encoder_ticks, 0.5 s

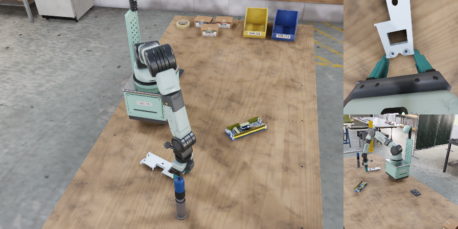R joints 62 58 9 108 -29 20 -12, 241 -386 17, -7 3 -100, 28 96 1, 68. Camera 523 -1309 1183, -24 72 -65, 96 27 -5
2749,2708,2146,3278,1715,2280,1906,68

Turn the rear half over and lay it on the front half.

2737,2636,2160,3319,1768,2317,1955,58
